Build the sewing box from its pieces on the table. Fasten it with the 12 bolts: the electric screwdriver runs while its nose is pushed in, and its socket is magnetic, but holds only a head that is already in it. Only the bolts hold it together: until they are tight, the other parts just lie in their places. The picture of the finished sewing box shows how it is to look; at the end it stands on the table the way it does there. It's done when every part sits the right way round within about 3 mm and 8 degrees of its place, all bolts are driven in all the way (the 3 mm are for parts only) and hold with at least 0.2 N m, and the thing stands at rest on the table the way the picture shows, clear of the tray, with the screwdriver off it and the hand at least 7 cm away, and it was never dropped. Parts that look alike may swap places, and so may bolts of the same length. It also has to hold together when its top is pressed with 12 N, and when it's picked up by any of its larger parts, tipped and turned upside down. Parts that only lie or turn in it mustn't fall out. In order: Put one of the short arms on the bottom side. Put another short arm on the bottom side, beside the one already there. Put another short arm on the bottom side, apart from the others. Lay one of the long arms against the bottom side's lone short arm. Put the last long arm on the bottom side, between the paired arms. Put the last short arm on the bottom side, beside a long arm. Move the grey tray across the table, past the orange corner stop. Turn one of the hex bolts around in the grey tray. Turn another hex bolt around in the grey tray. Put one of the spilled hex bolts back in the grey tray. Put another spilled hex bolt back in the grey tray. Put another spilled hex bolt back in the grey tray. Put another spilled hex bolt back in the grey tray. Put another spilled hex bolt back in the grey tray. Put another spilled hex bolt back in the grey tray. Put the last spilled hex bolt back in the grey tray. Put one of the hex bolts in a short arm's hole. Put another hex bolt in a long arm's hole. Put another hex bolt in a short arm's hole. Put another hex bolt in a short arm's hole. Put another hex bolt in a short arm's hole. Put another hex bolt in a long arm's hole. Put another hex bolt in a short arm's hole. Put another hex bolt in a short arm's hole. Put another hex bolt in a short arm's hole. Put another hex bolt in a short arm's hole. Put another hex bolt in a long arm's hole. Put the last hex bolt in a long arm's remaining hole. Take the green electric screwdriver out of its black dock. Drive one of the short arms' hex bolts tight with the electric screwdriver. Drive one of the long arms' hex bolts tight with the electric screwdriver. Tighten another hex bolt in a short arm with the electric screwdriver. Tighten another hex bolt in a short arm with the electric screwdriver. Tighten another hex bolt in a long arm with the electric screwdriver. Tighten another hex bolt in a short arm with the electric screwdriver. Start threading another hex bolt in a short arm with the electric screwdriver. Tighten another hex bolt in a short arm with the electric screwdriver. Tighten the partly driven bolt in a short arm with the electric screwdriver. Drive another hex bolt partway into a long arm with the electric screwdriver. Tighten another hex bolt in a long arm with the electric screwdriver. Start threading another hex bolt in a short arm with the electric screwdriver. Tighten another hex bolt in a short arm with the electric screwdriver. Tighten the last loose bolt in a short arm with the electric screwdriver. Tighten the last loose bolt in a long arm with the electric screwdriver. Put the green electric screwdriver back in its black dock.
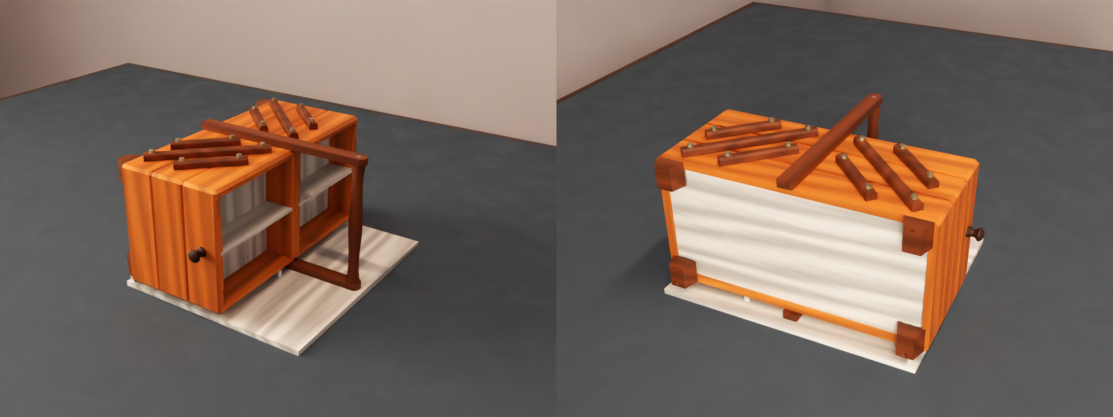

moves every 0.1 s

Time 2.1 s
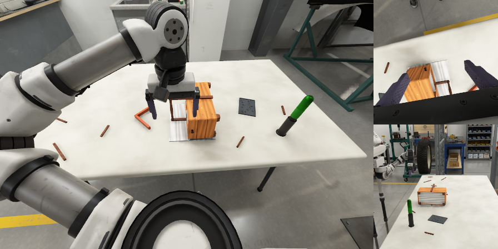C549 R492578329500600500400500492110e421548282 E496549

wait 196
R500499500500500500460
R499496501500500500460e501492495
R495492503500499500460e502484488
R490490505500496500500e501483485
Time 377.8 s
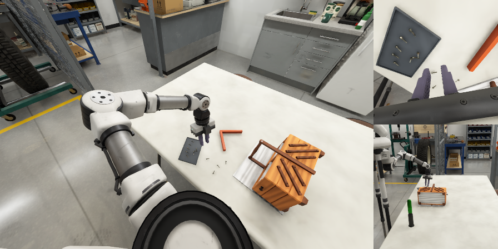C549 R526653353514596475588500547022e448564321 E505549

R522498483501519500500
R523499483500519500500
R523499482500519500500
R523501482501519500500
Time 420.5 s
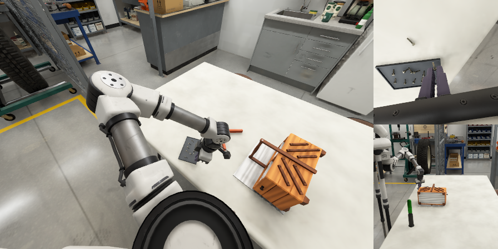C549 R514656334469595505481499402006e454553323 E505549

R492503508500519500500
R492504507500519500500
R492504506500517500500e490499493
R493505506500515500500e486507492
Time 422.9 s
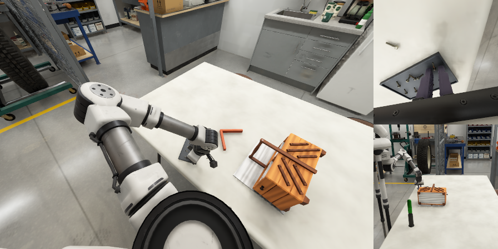C549 R507664339475595518441500419012e447558319 E505549

R500491501
R500488500500499500500
R502488500500496500500
R504490499500492500500
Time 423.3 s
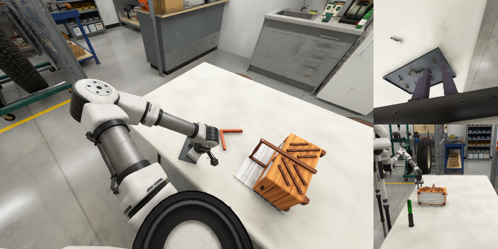C549 R507660339474595518442500418022e447555318 E505549

R507492499500488501500
R510494499500484501500e509507510
R511495499500482501500
R511497500501482501500
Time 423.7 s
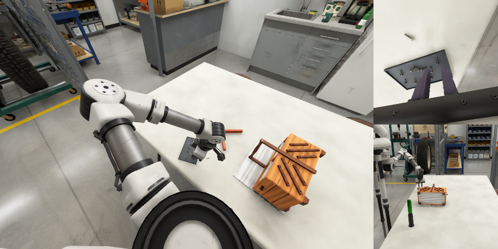C549 R511657339471595513459500409022e450557322 E505549

R512498500501482502500
R513498499500481502500
R513499499500481501500
R512499499500481501500
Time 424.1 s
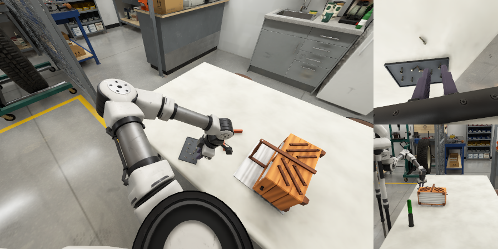C549 R516656338466594504488499401022e456560326 E505549

R512500499500481501500
R513501499500482502500
R512502499500483502500
R511502499500485501500
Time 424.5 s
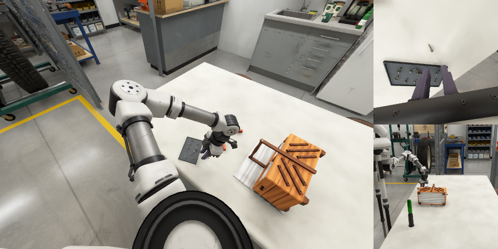C549 R521657338464593494514500401022e462564330 E505549

R510503500500487501500
R508504500500490501500
R506504500500493500500
R504504500500496500500
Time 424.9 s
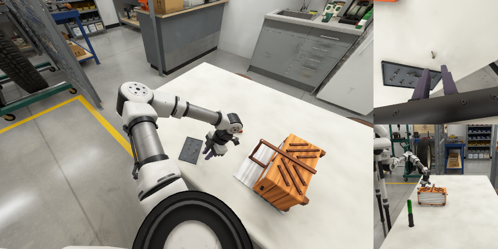C549 R525658338464593489529500404022e465566332 E505549

R502503500
R501502500
hold
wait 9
R500501500500500500496
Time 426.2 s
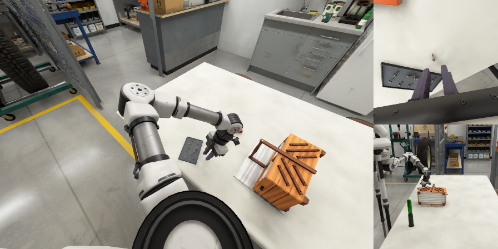C549 R525659338464593488530500405022e465567332 E505549

R500503500
R501505500
R501507500
R501509500500500500496
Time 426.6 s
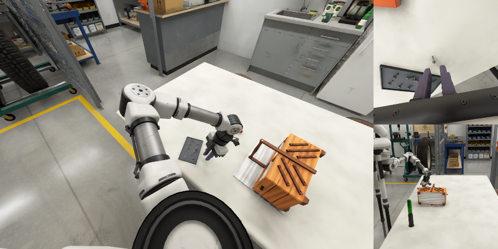C549 R526661338464593488530500405018e466568333 E505549

R500510500
R500509500
R500507500
R500505500
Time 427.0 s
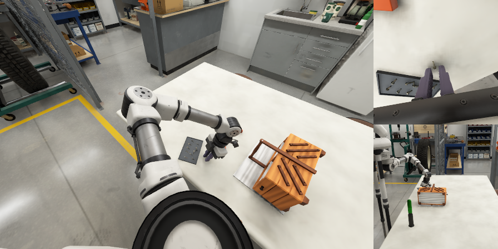C549 R526664338464593488530500405014e467570333 E505549

R500503500
R500502500500500500503
R500501500500500500496
hold
hold
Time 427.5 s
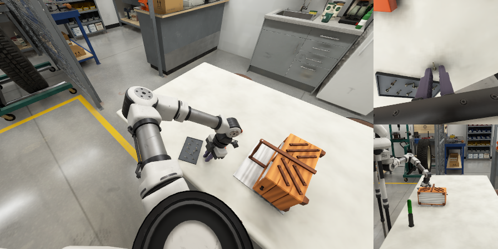C549 R526665338464593488530500405014e467571333 E505549

hold
R500501499500500500497
hold
R500501499500500500497
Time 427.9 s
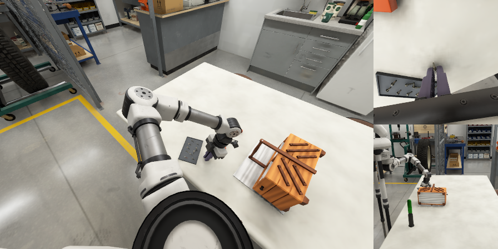C549 R526665338464593489530500405006e467570333 E505549

hold
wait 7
R500500500
R500497500
R500493500
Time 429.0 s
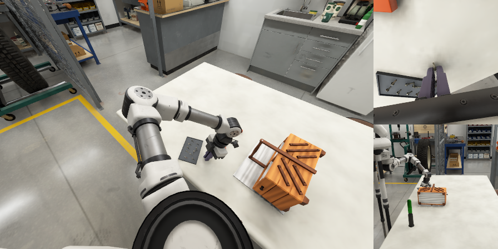C549 R526665338464593489530500405006e467570333 E505549

R499489500
R498487501500502500500
R496488503500505500500
R494490506500509500500
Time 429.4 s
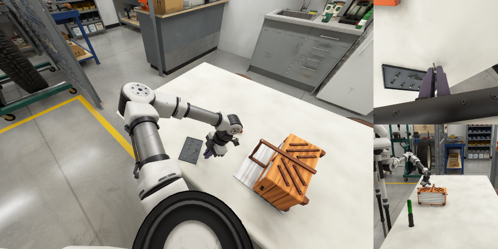C549 R525659339464593490526500403006e465567332 E505549

R492493510500512500500
R490495512500515500500
R488496513500518500500
R487497513500519500500e490494494
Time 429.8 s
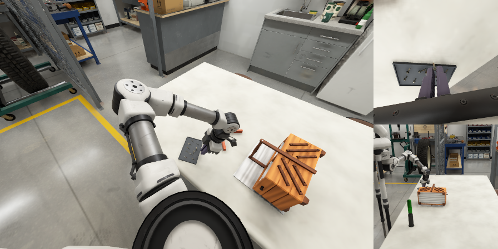C549 R520657344463593499503500400006e463563331 E505549

R487498514500519500500
R487500514500519500500
R487501513500519500500
R487501513500519500500
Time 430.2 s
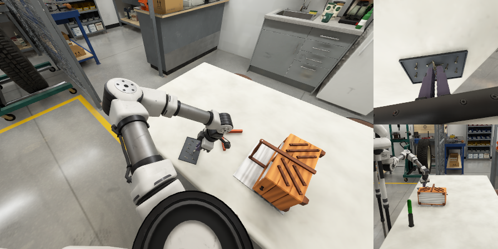C549 R515657349464593509476500403006e459561328 E505549

R488502513500519500500
R488503513500519500500
R490503512500517500500
R491504510500515500500
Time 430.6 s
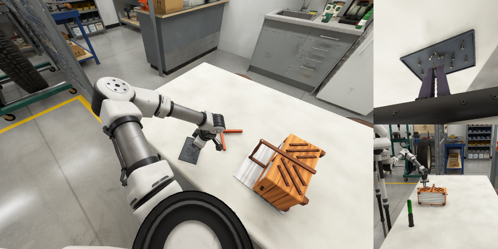C549 R510659355467593518452500412006e455558325 E505549

R492505509500513500500
R493507507500510500500
R496508504
R498508502500502500500
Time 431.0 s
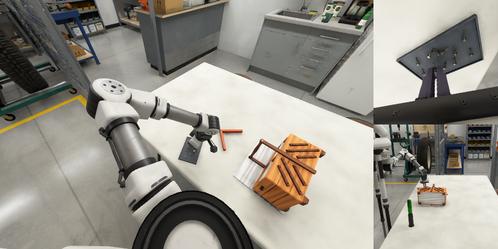C549 R508662357469593521442499419006e453558323 E505549

R500508501
R500507500
R500506500
R500504500500500500506
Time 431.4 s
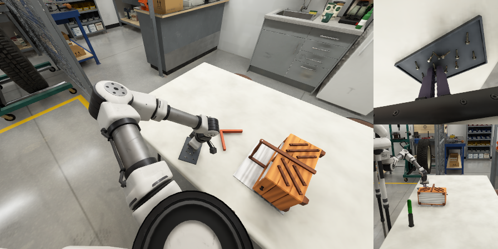C549 R508664357469593521442499419006e453560324 E505549

hold
hold
hold
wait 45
R500499500
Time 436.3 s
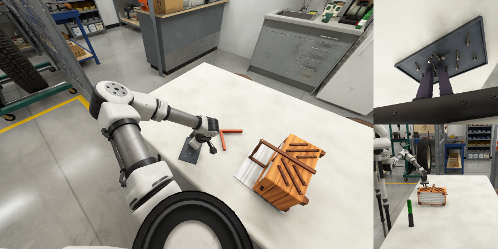C549 R508664357469593521441499419012e453560324 E505549

R501496500
R501493500
R500489500500500499500
R499488499498500497500
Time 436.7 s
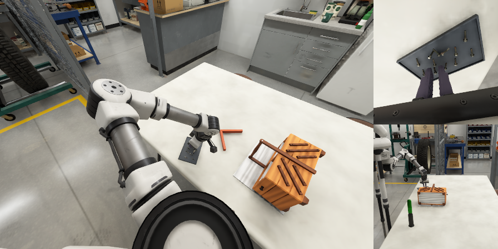C549 R508661357470593521442500419012e452559323 E505549

R499490497495500493500
R498493496492500490500
R497495494490500487500
R498496494489499485500
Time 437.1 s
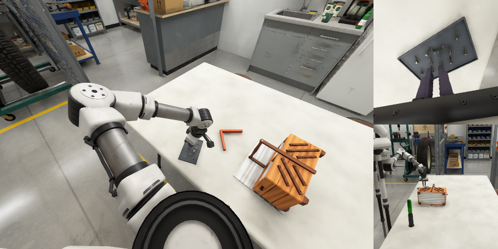C549 R507658355482598512441499419012e445557317 E505549

R498496494489499484500
R498496494489500484500e474517477
R496496493489500484500
R496498492488500484500
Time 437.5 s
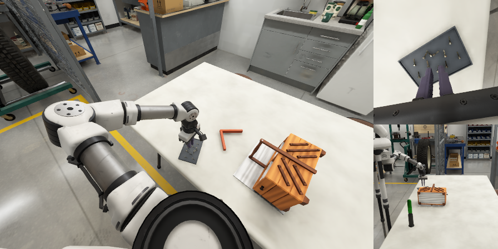C549 R506656353505600496442500419012e435563308 E505549

R496498493488500484500
R497498493488500484500
R496498493489499484500
R496499493489499484500
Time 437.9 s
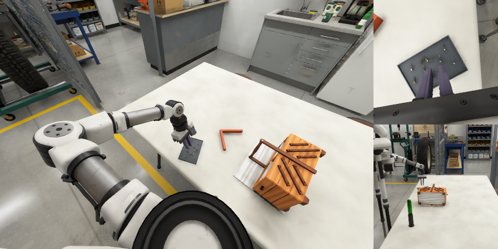C549 R505655349530593478442500418012e428572300 E505549

R496499492488500484500
R496500492488500484500
R496500492489500484500
R496500493489500484500
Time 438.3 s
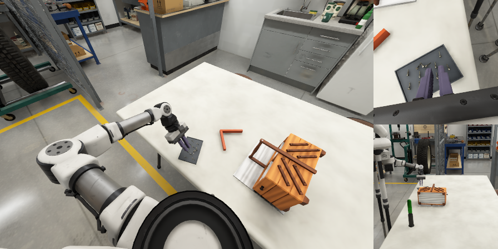C549 R503655346550579464442500418012e425584295 E505549

R497501494490500486500
R497502495491500488500
R498502496493500490500
R498502497495500492500
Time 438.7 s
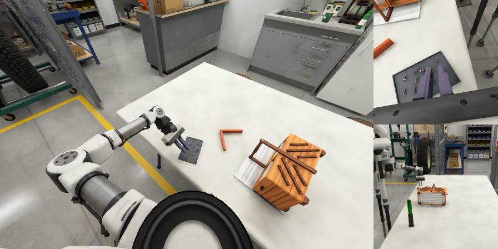C549 R502655344563564456442500418012e425593293 E505549

R498503498497500496500
R498503498498500498500
hold
hold
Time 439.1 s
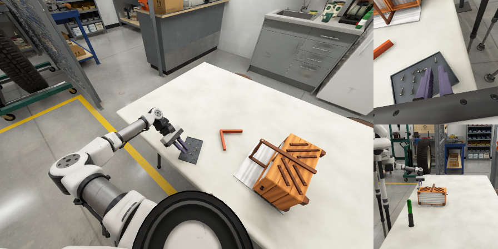C549 R501656344565561455442500418012e425596292 E505549

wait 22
R501500500
R503501498
R506503496500499500500
R509505493
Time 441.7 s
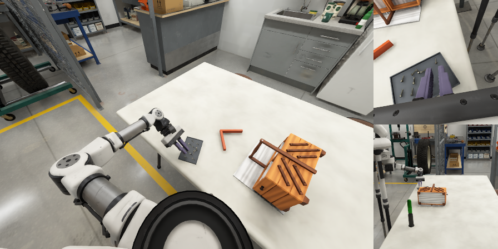C549 R502657343565562455443500418012e425596292 E505549

R512507491500498500500
R514508490500497500500
R513508491
R510506493500498500500
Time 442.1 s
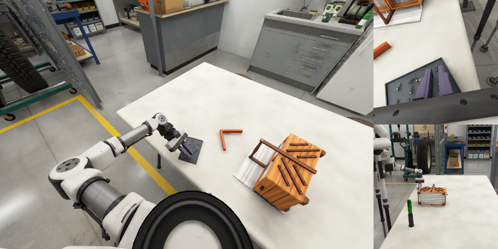C549 R508660339566562457445500416012e425598290 E505549

R507506495
R505506497
R503506498
R502505498
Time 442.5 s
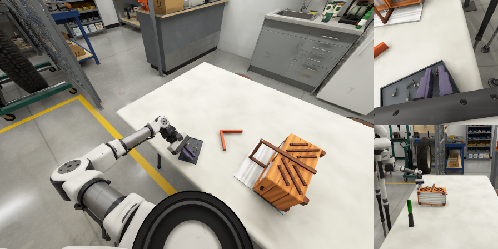C549 R510662338566561458446500416012e425600289 E505549

R501503499
R501501499
R500501500500500500495
hold
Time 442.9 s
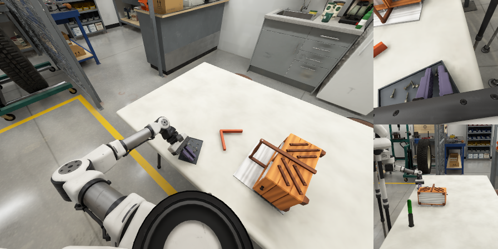C549 R510663337567561457446500416012e425600289 E505549

hold
R500501500500500500497
hold
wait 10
R501499500
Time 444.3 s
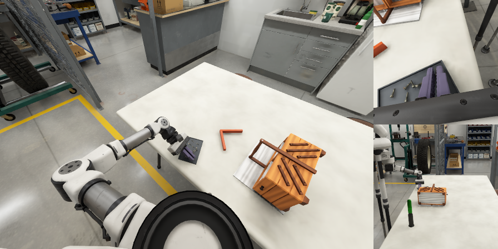C549 R510663337567561457446500416006e425600289 E505549

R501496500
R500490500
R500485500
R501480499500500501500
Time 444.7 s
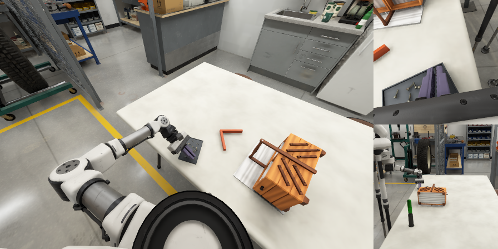C549 R510659337567561457446500416006e424598289 E505549

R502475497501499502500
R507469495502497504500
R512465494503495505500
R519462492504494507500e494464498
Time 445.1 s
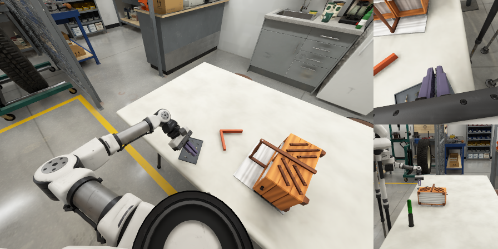C549 R512649336565565461449499414006e422590287 E505549

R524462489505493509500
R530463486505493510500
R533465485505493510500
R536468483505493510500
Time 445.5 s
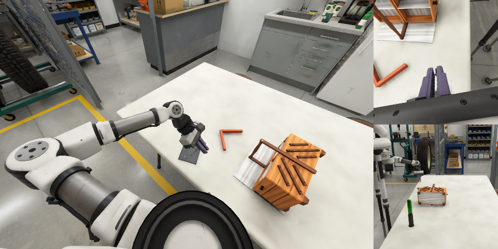C549 R525632330558577473458499409006e422572289 E505549

R538472482505492510500
R540476482504492510500
R541479482504492511500e532451528
R542481481503492511500e535466533
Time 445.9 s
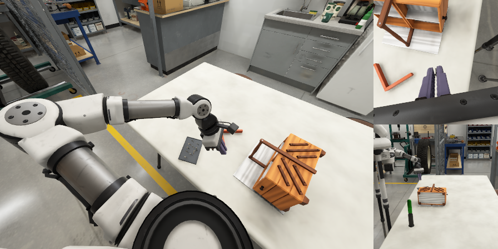C549 R539623324549586483467500405006e432551299 E505549

R543482480503492511500e538484539
R544484482503492510500e543495545
R544487483503492511500e552501548
R544488482502492511500e560505548
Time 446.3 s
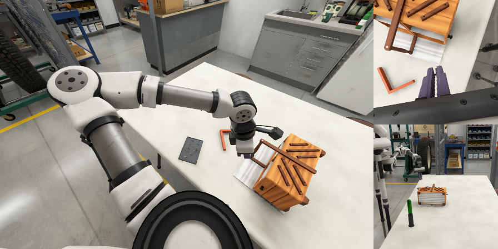C549 R557616316536593492478500402006e450546317 E505549

R544489481502492511500e567502543
R545491481502492511500e574500538
R546493481501492511500e579500530
R545495480501493511500e580503522
